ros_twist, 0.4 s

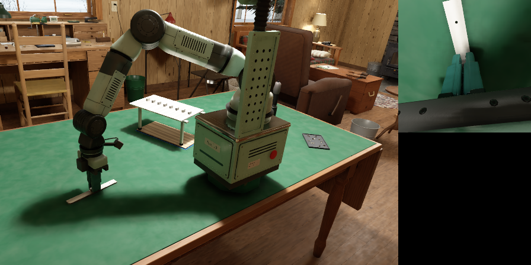R 180 454 780, 0 0 -100, -98 -20 0, 7. Camera -661 738 1392, 69 -58 -42, -61 -79 8

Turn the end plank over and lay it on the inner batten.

twist: {linear: {x: 0.006, y: -0.011, z: 0.049}, angular: {x: 0.00, y: 0.00, z: 0.00}}
gripper: {position: 0.000}
